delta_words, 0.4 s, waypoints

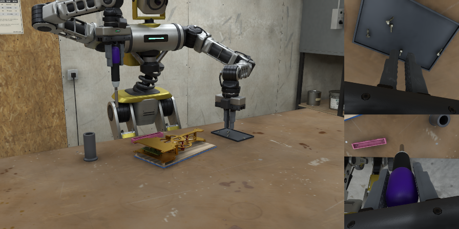R -197 137 1234, 0 100 1, -74 1 -68, 34. L 224 403 1357, 0 100 0, 75 0 -66, 12. Base. Camera 450, 0 25 97, 100 1 0

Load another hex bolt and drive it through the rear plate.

R up 1 close 34 L down 3 cw 1 B500500500
